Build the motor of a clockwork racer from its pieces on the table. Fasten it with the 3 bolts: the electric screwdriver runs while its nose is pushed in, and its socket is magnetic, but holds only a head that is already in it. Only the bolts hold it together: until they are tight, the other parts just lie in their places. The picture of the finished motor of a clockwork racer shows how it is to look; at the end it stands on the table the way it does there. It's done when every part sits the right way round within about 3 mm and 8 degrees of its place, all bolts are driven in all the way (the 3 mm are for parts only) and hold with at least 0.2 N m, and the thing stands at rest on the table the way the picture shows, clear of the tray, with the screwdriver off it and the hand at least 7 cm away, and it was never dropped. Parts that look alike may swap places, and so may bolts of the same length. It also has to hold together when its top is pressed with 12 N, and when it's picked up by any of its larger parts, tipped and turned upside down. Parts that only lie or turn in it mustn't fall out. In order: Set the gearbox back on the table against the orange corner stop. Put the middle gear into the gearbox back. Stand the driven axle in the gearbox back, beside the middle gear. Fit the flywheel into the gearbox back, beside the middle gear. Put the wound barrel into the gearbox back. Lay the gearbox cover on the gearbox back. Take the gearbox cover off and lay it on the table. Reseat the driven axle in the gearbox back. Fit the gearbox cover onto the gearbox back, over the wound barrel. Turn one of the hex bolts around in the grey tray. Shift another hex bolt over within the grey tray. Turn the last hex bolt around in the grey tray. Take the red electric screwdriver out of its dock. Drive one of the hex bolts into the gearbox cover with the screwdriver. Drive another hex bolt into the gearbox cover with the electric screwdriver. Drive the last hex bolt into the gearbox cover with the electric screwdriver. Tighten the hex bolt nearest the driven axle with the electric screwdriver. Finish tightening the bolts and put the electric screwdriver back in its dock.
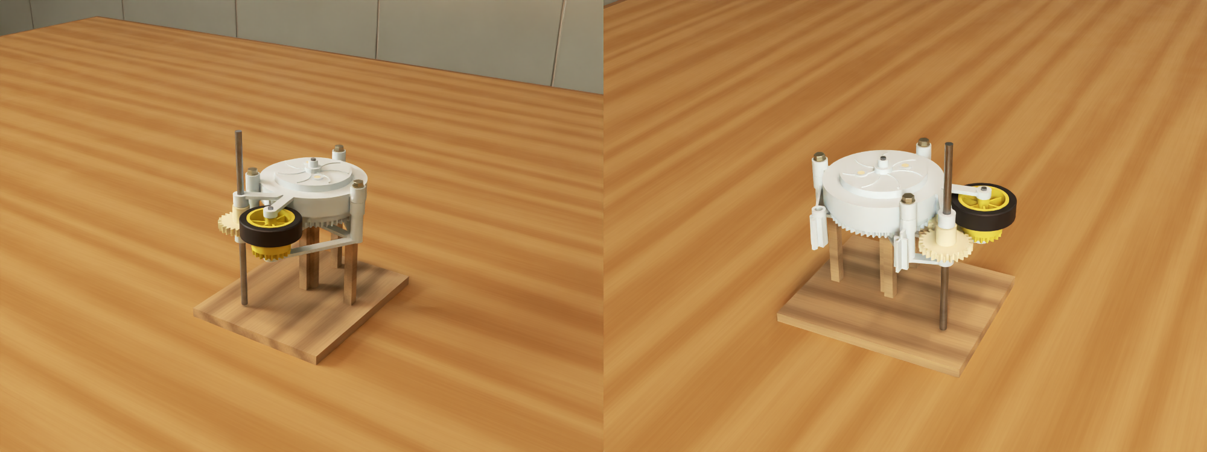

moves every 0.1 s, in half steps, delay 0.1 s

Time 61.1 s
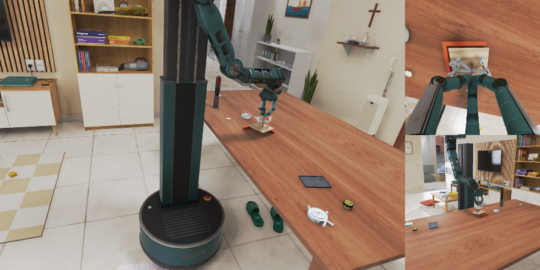C526 R599626588500600500511500401000t500489649i504502649m496502650e539558551

hold
hold
hold
hold
hold
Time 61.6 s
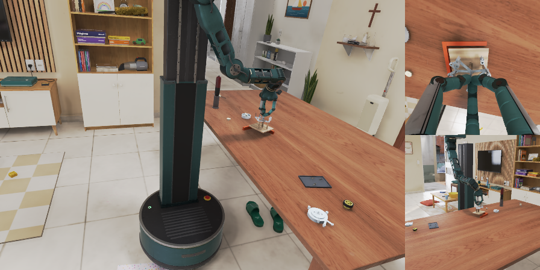C526 R599626588500600500510500401000t500489649i504502649m496502650e539558551

hold
hold
hold
hold
hold
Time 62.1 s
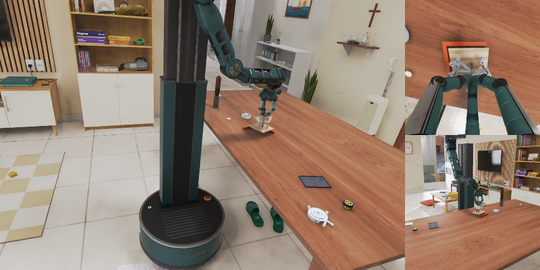C526 R599626588500600500510500401000t500489649i504502649m496502650e539558551

hold
hold
hold
hold
hold
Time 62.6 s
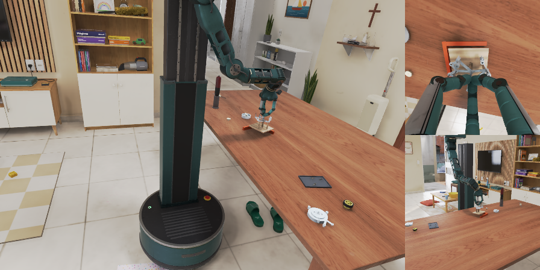C526 R599626588500600500510500401000t500489649i504502649m496502650e539558551

hold
hold
hold
hold
hold
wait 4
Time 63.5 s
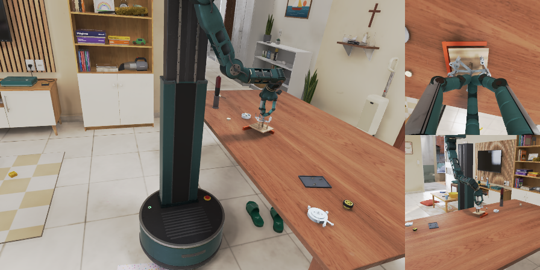C526 R599626588500600500510500401000t500489649i504502649m496502650e539558551

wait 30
R498500498
R486500493
R477500487
R471502482498500500500
R471504482
R482516493
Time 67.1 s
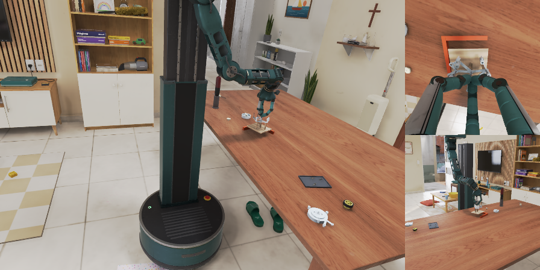C526 R595627586500600500510500401000t500489649i504502649m496502650e534561549

R494524502
R500524504
R502516504
R504508504
R504504504
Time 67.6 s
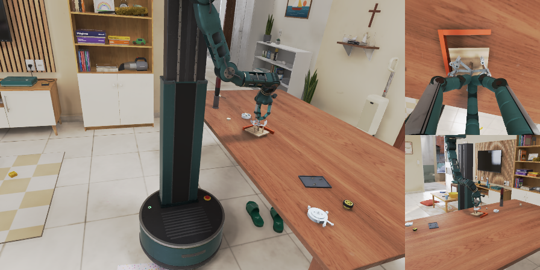C526 R593632585500600499510499401000t500489649i504502649m496502650e533562549

R504502504
R504502504
R504504504
R504504504
R504502502
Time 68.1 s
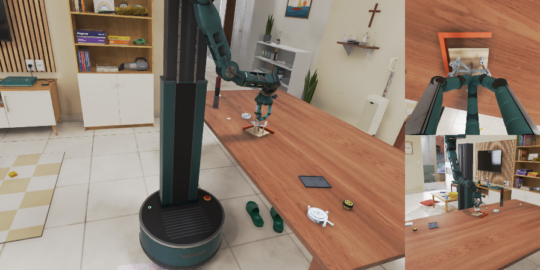C526 R594633586500600499510499401000t500489649i504502649m496502650e534561549

R504500502
R504502504
R504502504
R504502504
R504504504
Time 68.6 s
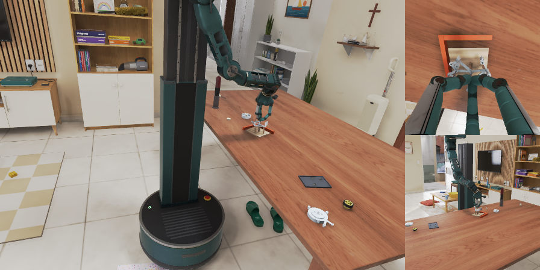C526 R595634587500600499510499401000t500489649i504502649m496502650e536560550

R504504504
R504502502
R504502502
R504502504
R504502506
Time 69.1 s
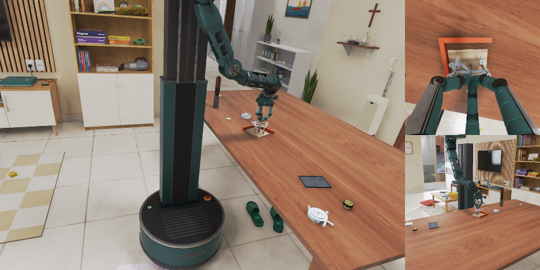C526 R596635588500600499510499401000t500489649i504502649m496502650e538559551

R502502506
R502502506
R502502506
hold
hold
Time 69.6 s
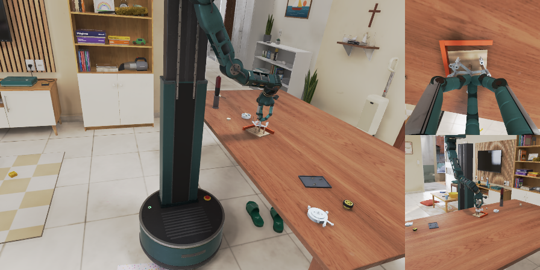C526 R597635589500600499510499401000t500489649i504502649m496502650e539558552

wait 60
R500502502
R502502504500502500500
R504502504
R504500502500502500500
R504500502500502500500
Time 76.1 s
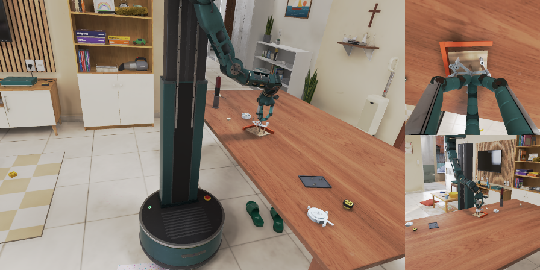C526 R597635590500600499510499400000t500489648i504502649m496502650e539558552

R504502504500502500500
R506502504500502500500
R506502504
R506504506
R506506506
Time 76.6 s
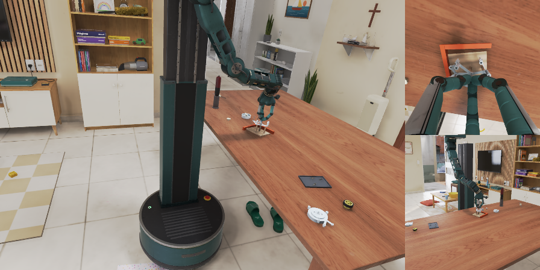C526 R599634591500600500508500400000t500489648i504502649m496502650e541557553

hold
R502504504
hold
hold
hold
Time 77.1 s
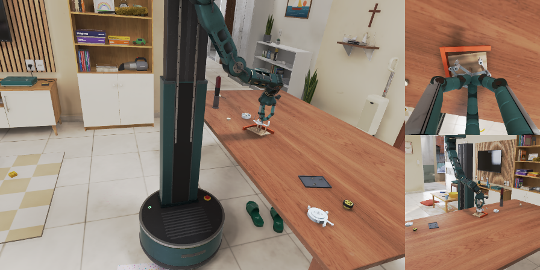C526 R600634591500600499508499400000t500489648i504502649m496502650e542556553

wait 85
R498502500
R498498498
R498494496
R500492494500502500500
R500492494500504500500
R498494496500504500500
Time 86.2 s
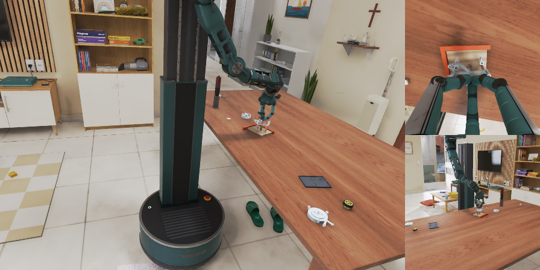C526 R600634591500600499508499400000t500489649i504502649m496502650e541557553

R498496498500504500500
R498496498500504500500
R498496498500504500500
R498496498500504500500
R498496498500504500500
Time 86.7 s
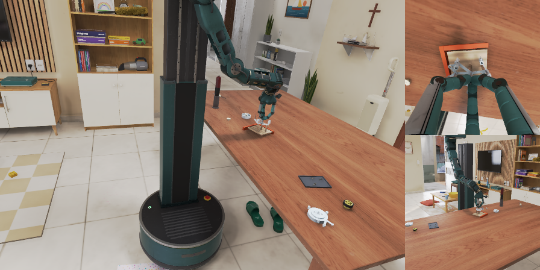C526 R599632590500600500504500400000t500489649i504502649m496502650e539558552

R500496498500504500500
R500496498
hold
hold
hold
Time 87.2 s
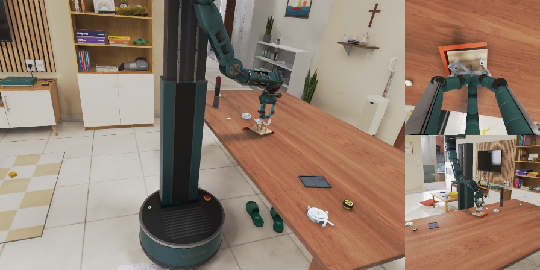C526 R599631589500600500501500400000t500489649i504502649m496502650e538558551

hold
hold
hold
hold
hold
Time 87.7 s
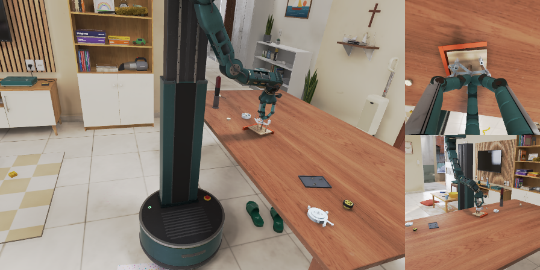C526 R599631589500600499501499400000t500489649i504502649m496502650e538558551

hold
R500500500
hold
hold
hold
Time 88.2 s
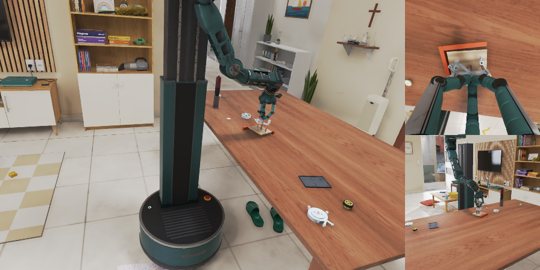C526 R599632589500600499501499400000t500489649i504502649m496502650e538558551

hold
hold
hold
hold
hold
hold
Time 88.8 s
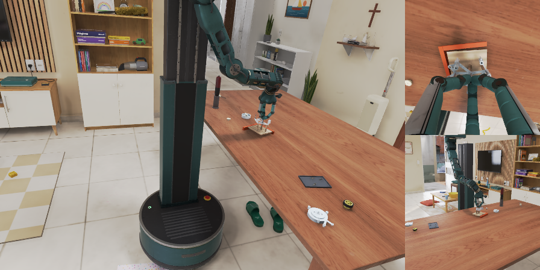C526 R599632589500600499501499400000t500489649i504502649m496502650e538558551

hold
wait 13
R500502502
R500506504500498500500
R500508504500496500500
R502508504500494500500
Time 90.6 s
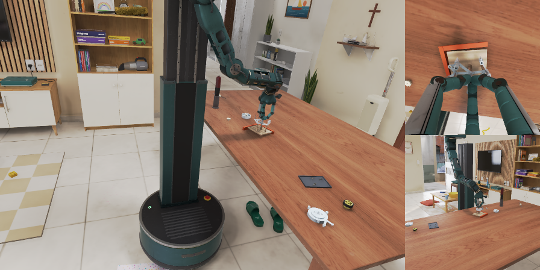C526 R599633590500600499502499400000t500489649i504502649m496502650e539558552

R502508504
R500506504500498500500
R500504504500498500500
R500504502
R500504502
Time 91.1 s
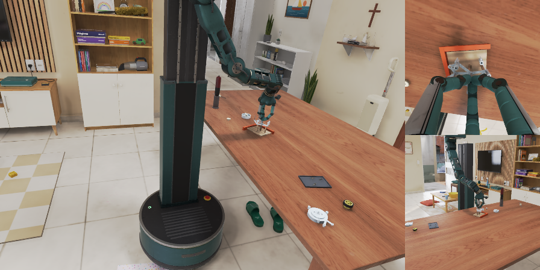C526 R599634591500600499505499400000t500489649i504502649m496502650e541557553

R502502502
R500504502
R500506502
hold
hold
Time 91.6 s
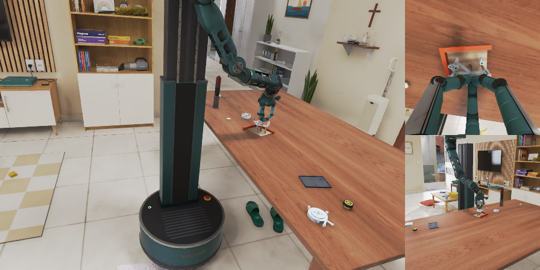C526 R599636591500600499505499400000t500489649i504502649m496502650e542556553

hold
hold
hold
Rt500510495
hold
hold
hold
hold
Rm517490488
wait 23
R498502500
Rt500509495i487492491m515491489
Rt500504498i494497497m507496496
Rt500499500i501500500m499500500
hold
R500502500t500498500i502501500m498501500
R500502500i502501500m498501500
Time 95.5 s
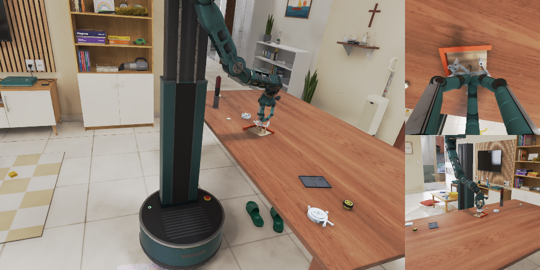C526 R599636591500600499505499400000t500488649i504502649m495503651e542556553

hold
hold
Rt500498500i502501500m498501500
Rt500490502i511507502m489507501
Ri512507503m488507502
Rt500493503i511506503
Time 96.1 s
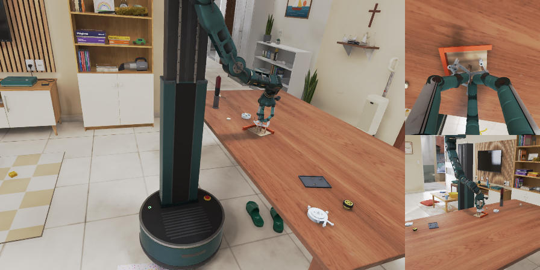C526 R599636591500600499505499400007t500484650i508505650m491505651e542556553

R500498500t500498502i506504502m494503501
R500488500t500500501
R498474500i502501500
R500466500
R500464500
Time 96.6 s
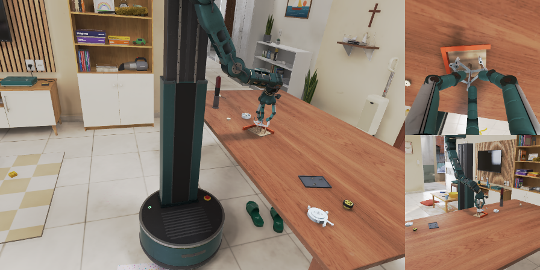C526 R599632591500600499505499400029t500477652i519511652m480511652e540557553

R498476500
hold
hold
R502500500
hold
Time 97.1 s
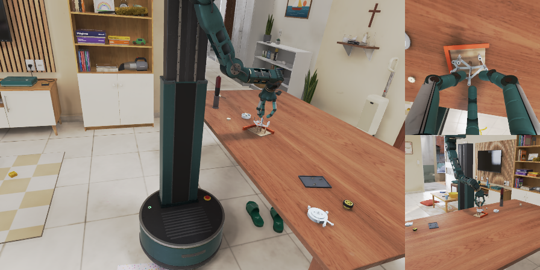C526 R599628591500600499505499400029t500477652i520511652m480512652e539558552

Rt500499500
Rt500492503i507504503m493504503
Rt500474506i523513506m477513506
Rt500457504i541524503m459523503
Rt500450498i545526498m455526498
Ri534519494m466519494
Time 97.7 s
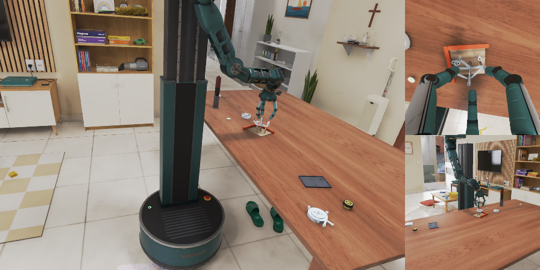C526 R599628591500600499505499400059t500461657i532519657m467519657e539558552

Rt500478495
Rt500491497i507504497
hold
hold
Rt500501500
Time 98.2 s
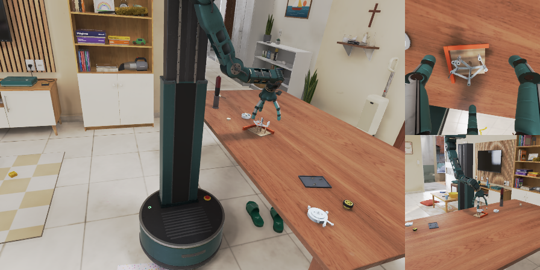C526 R599628591500600499505499400148t500415653i573542652m427542652e539558552

hold
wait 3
R498498500t500502500i498499500m502499500
R492488505504498500500t500508500i493496500m507496500
R483476513510496501500t500512500i489494500m511494500
R469466520518494503500t500511500i490494500m510494500
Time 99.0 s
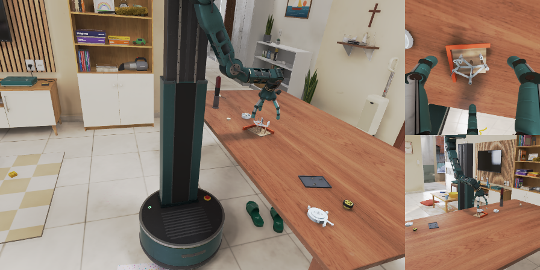C526 R598626592500600501506501400141t500421653i568539653m432540653e538558552

R454460527524494505500t500508500i490494500m510494500
R446460535528492506500t500505500i490494500m510494500
R441466538532490506500t500505500i490494500m510494500
R439476538534488508500t500506500i490494500m510494500
R439484538534490508500t500507500i490494500m510494500
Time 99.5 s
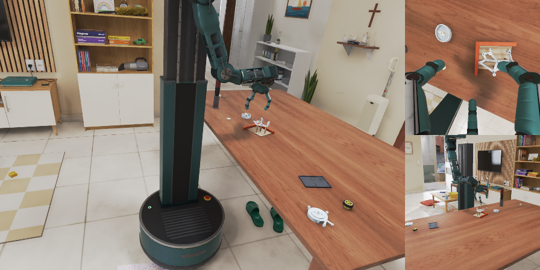C526 R585616602494596526513526404109t500433653i553530653m447530652e529563549

R441492538532490508500t500508500i490494500m510494500
R441500538532490506500t500509500i490494500m510494500
R441508538534490506500t500509500i490494500m510494500
R441516538534490506500t500509500i490494500m510494500
R446522537532490506500t500508500i489494500m510494500
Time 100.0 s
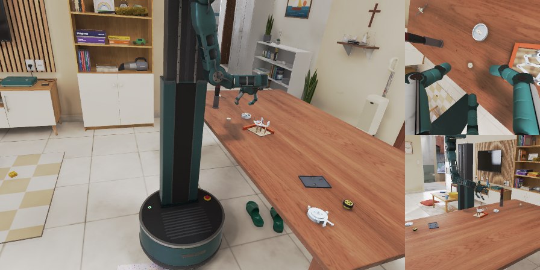C526 R568616613485584553519555419078t500446653i538522653m462522653e520566546

R450528533528490506500t500511500i489494500m511494500
R460530528522492505500t500512500i489494500m511494500
R471530520516494503500t500512500i489494500m511494500
R483520511510498503500t500513500i489494500m511494500
Rt500513500i489494500m511494500
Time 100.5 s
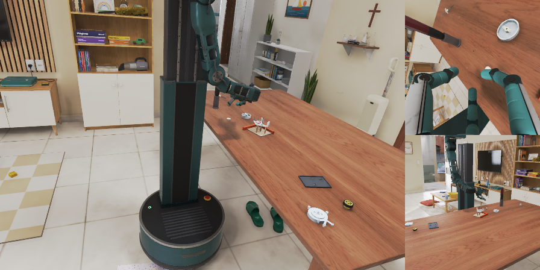C526 R557623621477570568522571433044t500462653i523513653m477513653e519567547

Rt500513500i495497500m505497500
Rt500513500i496497500m505497500
Rt500503499i496498499m504498499
Rt500507497i489493495m512493495
R500506500t500512494i482490490m518490490e500508500
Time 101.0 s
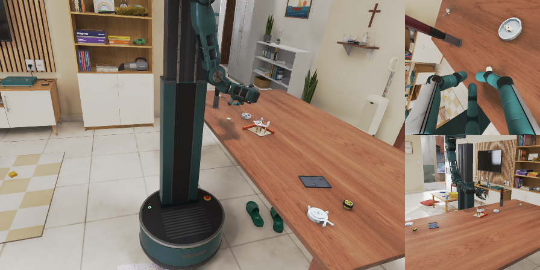C526 R556623621477569568522572434019t500478652i514508653m486508653e519567547

R500520500t500517492i480489486m520488486e500522500
R500536500t500512494i486492490m514492490e500538500
R500548500t500505497i488493491m512493491e500550500
R500556500t500503499i489493492m511493492e498558500
R500556500i489494493m511494493e498560500
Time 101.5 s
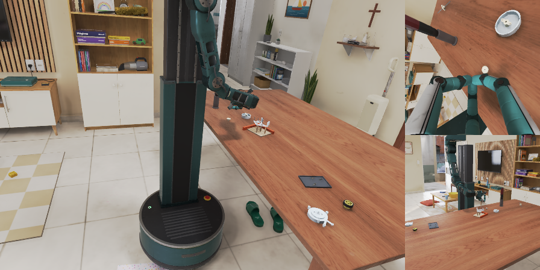C526 R556632621477570568521572434000t500491647i506503648m494503648e519573547

R500550500t500502499e496562498
R500540500i490494493m510494493e496556498
R502526500t500501499i491495494m509495494e496542498
Rt500501500i492495495m508495495
R500500500
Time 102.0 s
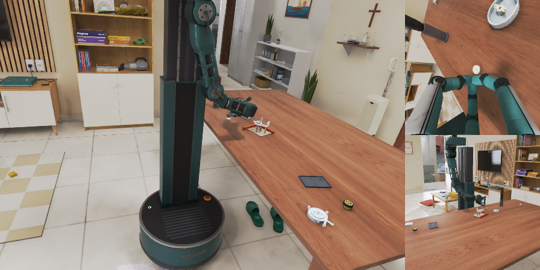C526 R556643621477569568522572434000t500490647i506503648m494503648e519586547

Rt500502499i491495494m509495494
Rt500491505i508505504m492505504
Rt500494505
hold
R500504500t500500501
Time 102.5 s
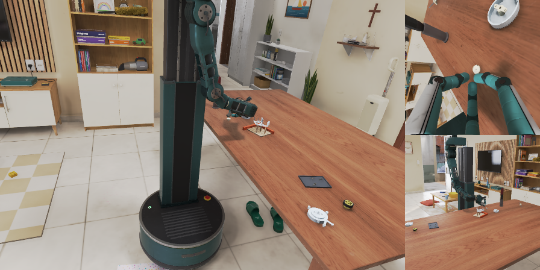C526 R556643621477569568522572434012t500484652i512507652m488507652e519586547

R500512500
R500516500
R500516500
R500512500
hold
